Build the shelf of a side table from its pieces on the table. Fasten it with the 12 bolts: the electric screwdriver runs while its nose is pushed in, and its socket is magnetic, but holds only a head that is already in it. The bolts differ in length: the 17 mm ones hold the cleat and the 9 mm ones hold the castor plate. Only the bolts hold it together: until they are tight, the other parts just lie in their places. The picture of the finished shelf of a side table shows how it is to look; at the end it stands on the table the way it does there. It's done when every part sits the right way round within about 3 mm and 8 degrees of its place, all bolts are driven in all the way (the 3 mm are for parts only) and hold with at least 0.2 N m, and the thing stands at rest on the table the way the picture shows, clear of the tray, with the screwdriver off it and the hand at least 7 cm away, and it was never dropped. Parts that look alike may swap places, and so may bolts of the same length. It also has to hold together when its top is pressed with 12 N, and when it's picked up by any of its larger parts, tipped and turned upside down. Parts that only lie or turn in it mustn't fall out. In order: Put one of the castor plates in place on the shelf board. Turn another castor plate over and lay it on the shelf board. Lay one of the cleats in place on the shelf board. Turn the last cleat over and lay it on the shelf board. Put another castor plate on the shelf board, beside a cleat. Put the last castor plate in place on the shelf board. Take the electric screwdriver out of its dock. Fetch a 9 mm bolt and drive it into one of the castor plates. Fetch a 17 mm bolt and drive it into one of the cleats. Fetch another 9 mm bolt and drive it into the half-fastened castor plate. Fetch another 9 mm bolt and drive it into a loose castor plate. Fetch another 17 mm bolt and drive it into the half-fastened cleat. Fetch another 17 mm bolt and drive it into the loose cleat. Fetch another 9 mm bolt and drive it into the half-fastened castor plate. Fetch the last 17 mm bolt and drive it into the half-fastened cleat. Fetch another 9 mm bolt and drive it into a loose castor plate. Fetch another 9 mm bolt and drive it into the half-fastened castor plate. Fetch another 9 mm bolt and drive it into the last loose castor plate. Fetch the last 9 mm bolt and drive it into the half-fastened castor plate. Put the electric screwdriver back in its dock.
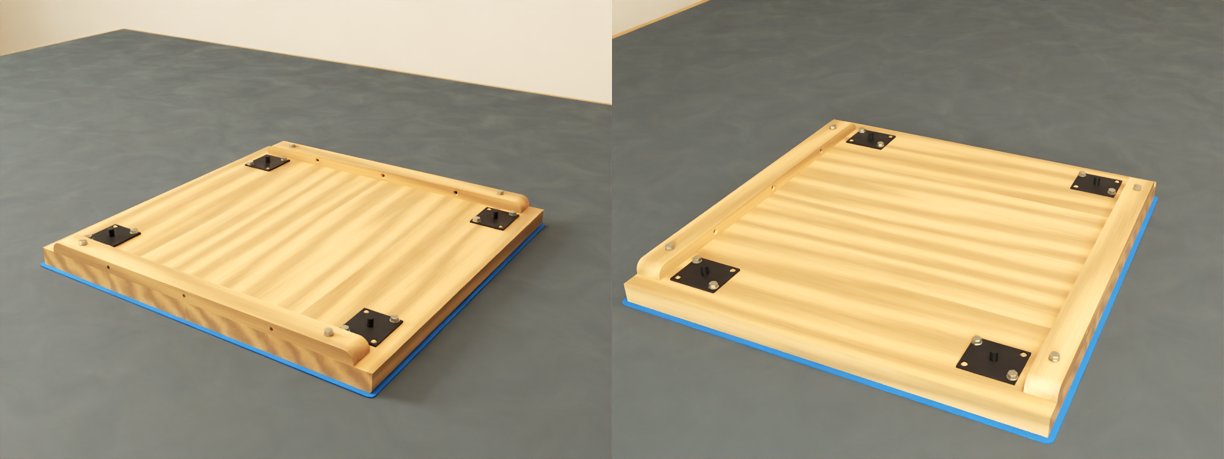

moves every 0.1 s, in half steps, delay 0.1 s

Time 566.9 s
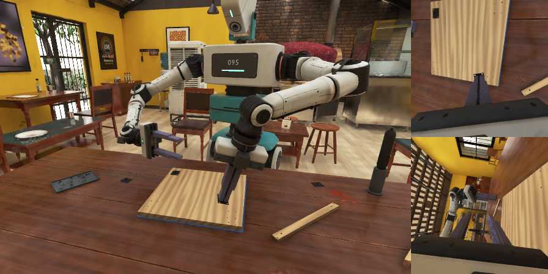C518 R473566426580500441500600500050e417536537 L513592390483598513599517498003e592507409

L515528479486522476500
L512526488491514485500e470498501
L508520497495508493500
L502512500
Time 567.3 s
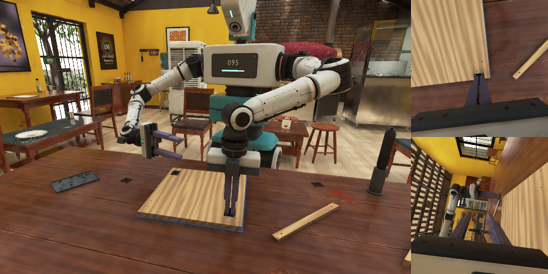C518 R473566426580500441499600500050e416536537 L517597384503600502598497480003e582506409

hold
hold
hold
hold
hold
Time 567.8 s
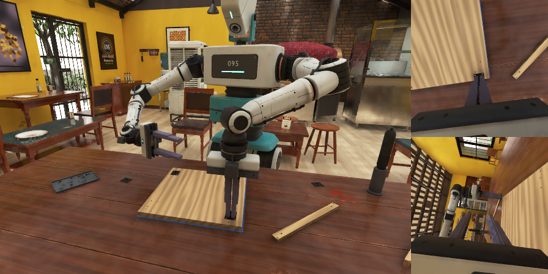C518 R473566426580500441499600500050e416537537 L517599384504600501598496478003e581507409

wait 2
L500502502
L501504508
L503506516
L505506530500498500500
L507508537
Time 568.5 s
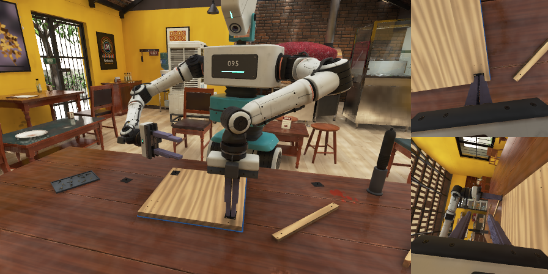C518 R473566426580500441499600500050e416537537 L517600386504600501598496479003e582507409

L505512530
L504514520
L504516509
L502518502
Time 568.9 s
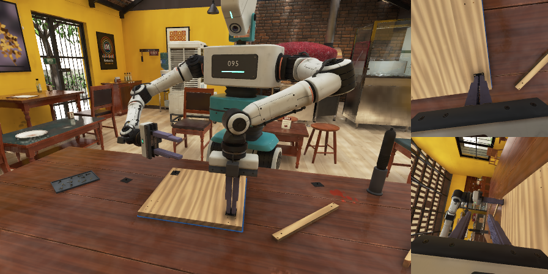C518 R473566426580500441499600500050e416537537 L518603392504600501598496479003e584507409

L500514500
L500508500
hold
hold
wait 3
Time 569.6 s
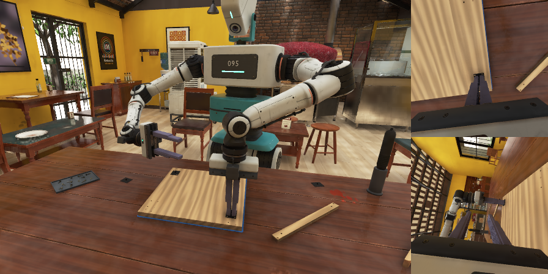C518 R473566426580500441499600499050e416537537 L518604392504600501598496479003e584508409

L502506500
L504500499
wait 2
L500500500
hold
